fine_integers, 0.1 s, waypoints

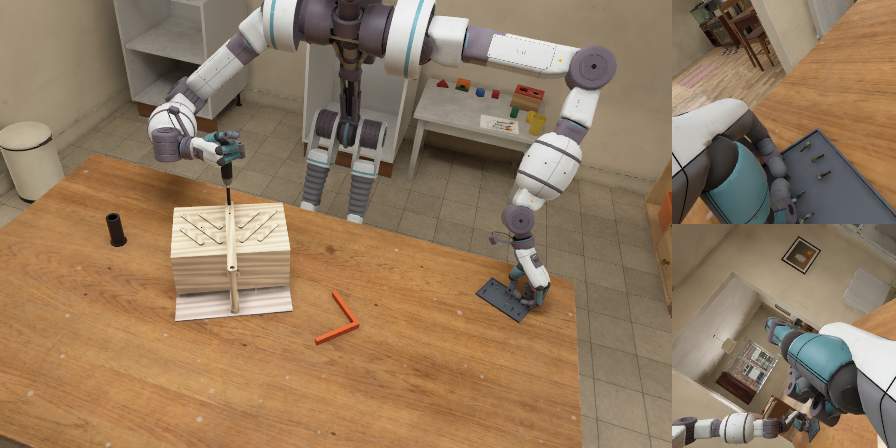R 475 -128 365, -57 82 9, 82 57 8, 0, tips 85 117 98, 32 52 84, 7 45 71. L 418 695 1, 11 -3 -99, -56 -83 -4, 0, tips 24 -47 133, 27 -70 135, 9 -54 92. Base. Camera 1587 381 1150, -74 -17 -65, -29 95 8
47524,-12823,36460,-6525,-13965,-8375,0,8506,11677,9840,3201,5193,8399,709,4482,7068,41784,69516,130,-29920,9240,-1800,0,2406,-4677,13286,2713,-7003,13544,882,-5403,9248,0,0,0

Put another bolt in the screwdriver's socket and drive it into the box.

47522,-12736,36219,-6503,-13811,-8375,0,8386,11717,9899,3223,5283,7980,703,4898,6787,41785,69539,-79,-29986,9130,-1745,62,2435,-5021,13274,2809,-6546,13540,798,-5386,9272,2,60,0
